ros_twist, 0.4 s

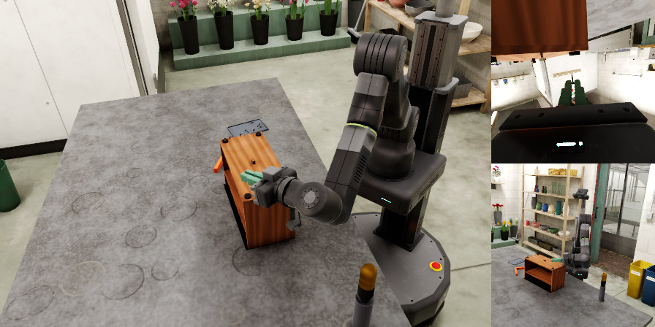R 620 -114 242, -3 -98 -18, 100 -3 1, 6. Base. Camera 1167 478 867, -55 -60 -59, -69 72 -8

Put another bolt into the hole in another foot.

twist: {linear: {x: 0.021, y: 0.027, z: -0.048}, angular: {x: -0.07, y: -0.04, z: 0.02}}
gripper: {position: 0.000}
cmd_vel: {linear: {x: 0.000, y: 0.000}, angular: {z: 0.000}}
